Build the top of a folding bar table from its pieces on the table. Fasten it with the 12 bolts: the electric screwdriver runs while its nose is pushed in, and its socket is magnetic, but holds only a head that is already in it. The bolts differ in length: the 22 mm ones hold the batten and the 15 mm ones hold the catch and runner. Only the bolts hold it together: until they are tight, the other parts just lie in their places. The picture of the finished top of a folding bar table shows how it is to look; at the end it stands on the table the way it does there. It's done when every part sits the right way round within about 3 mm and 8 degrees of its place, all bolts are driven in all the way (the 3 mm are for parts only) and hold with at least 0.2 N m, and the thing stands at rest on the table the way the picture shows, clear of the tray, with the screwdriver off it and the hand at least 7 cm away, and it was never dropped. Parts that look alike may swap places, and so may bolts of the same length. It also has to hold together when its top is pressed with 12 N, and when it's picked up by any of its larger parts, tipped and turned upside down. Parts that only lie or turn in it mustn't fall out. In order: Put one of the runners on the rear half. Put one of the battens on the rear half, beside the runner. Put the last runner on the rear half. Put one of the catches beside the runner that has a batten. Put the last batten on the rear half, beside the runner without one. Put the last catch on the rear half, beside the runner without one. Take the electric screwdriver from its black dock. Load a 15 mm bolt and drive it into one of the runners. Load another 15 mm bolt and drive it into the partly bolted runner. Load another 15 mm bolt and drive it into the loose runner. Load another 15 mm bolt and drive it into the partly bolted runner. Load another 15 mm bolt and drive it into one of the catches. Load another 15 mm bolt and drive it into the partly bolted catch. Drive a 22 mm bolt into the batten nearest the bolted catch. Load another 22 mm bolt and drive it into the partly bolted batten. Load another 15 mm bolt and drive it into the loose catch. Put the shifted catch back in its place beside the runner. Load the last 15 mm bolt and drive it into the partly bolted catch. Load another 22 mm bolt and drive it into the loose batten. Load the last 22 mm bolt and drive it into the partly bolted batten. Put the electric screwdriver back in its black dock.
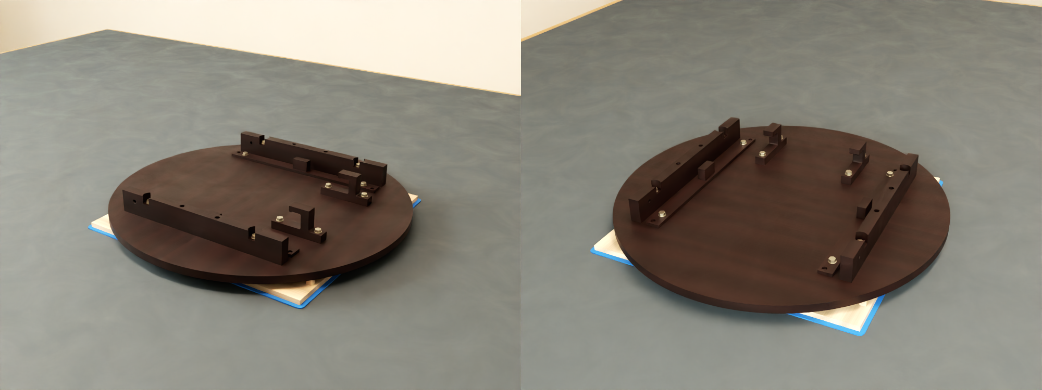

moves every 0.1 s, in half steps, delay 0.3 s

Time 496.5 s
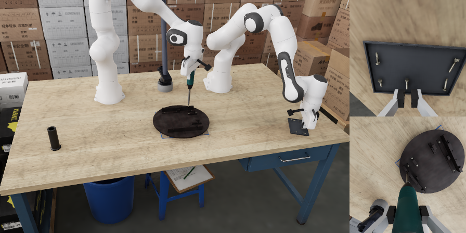C533 R527680623500600500454500411037e425574651 L685733591500600500514500599010e617605645

hold
hold
hold
hold
hold
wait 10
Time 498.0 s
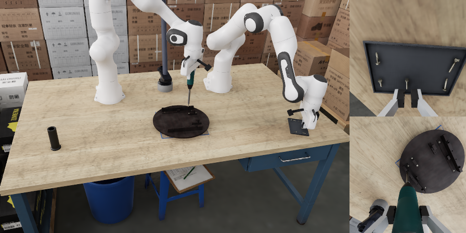C533 R527680623500600500454500411037e425574651 L685733591500600500514500599010e617605645

hold
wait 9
L500502500
R500500503 L501508499
R500502503 L500514497500502500500
R500504503 L499514499
